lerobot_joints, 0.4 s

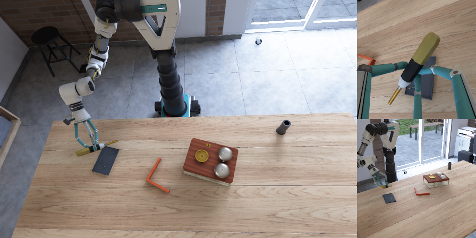R joints -11 31 9 129 39 -70 145, 530 -348 877, 68 21 -70, -42 -68 -61, 17, tips 0 -27 198, 4 7 195, -6 7 196. Torso joints 394. Base. Camera 908 167 1808, -49 -9 -86, -2 100 -9
{"j1.pos": -10.8, "j2.pos": 30.8, "j3.pos": 9.3, "j4.pos": 129.1, "j5.pos": 38.6, "j6.pos": -70.5, "j7.pos": 145.0, "grip.pos": 10, "thumb_x.pos": 0.0, "thumb_y.pos": -27.2, "thumb_z.pos": 198.2, "index_x.pos": 4.2, "index_y.pos": 7.3, "index_z.pos": 195.1, "middle_x.pos": -5.7, "middle_y.pos": 7.1, "middle_z.pos": 196.0, "t1.pos": 393.8, "forward.pos": 0.0, "left.pos": 0.0, "turn_left.pos": 0.0}

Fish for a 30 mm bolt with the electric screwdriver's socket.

{"j1.pos": -9.5, "j2.pos": 20.8, "j3.pos": 11.7, "j4.pos": 124.1, "j5.pos": 22.7, "j6.pos": -72.5, "j7.pos": 154.5, "grip.pos": 11, "thumb_x.pos": 0.0, "thumb_y.pos": 11.1, "thumb_z.pos": 184.8, "index_x.pos": -0.8, "index_y.pos": -17.7, "index_z.pos": 188.1, "middle_x.pos": 3.1, "middle_y.pos": -18.0, "middle_z.pos": 187.0, "t1.pos": 394.1, "forward.pos": 0.0, "left.pos": 0.1, "turn_left.pos": 0.0}
